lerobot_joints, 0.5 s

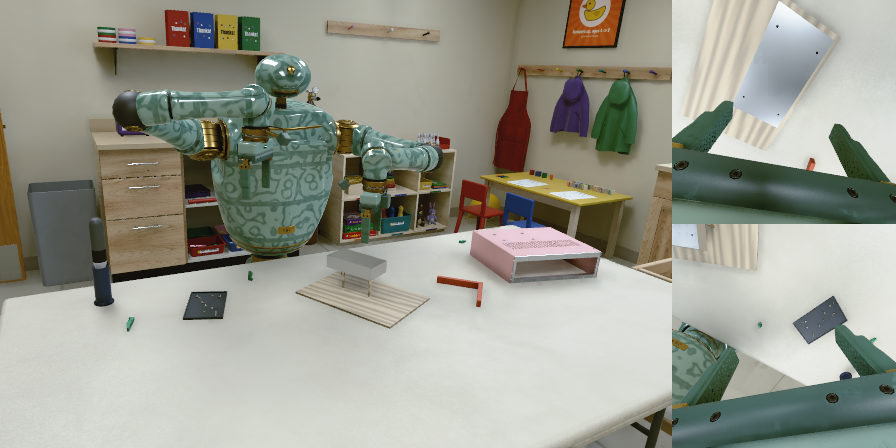R joints 129 48 -97 120 -104 114 -12, 409 -190 303, 0 0 -100, 72 -69 0, 110. L joints 94 34 -82 108 126 -118 -24, 472 124 167, 0 0 -100, -67 74 0, 110. Torso joints 260. Base. Camera 1590 -603 600, -84 46 -30, 47 88 4
{"right_j1.pos": 129.1, "right_j2.pos": 48.1, "right_j3.pos": -96.6, "right_j4.pos": 120.1, "right_j5.pos": -103.9, "right_j6.pos": 114.0, "right_j7.pos": -12.1, "right_grip.pos": 100, "left_j1.pos": 93.7, "left_j2.pos": 33.5, "left_j3.pos": -81.6, "left_j4.pos": 107.7, "left_j5.pos": 125.7, "left_j6.pos": -118.3, "left_j7.pos": -24.2, "left_grip.pos": 100, "t1.pos": 259.9, "forward.pos": 0.0, "left.pos": 0.0, "turn_left.pos": 0.0}

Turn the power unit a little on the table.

{"right_j1.pos": 126.3, "right_j2.pos": 52.9, "right_j3.pos": -97.3, "right_j4.pos": 121.9, "right_j5.pos": -107.9, "right_j6.pos": 114.0, "right_j7.pos": 25.8, "right_grip.pos": 100, "left_j1.pos": 87.7, "left_j2.pos": 29.0, "left_j3.pos": -79.6, "left_j4.pos": 104.5, "left_j5.pos": 120.6, "left_j6.pos": -119.4, "left_j7.pos": -40.2, "left_grip.pos": 100, "t1.pos": 259.5, "forward.pos": 0.0, "left.pos": 0.0, "turn_left.pos": 0.0}
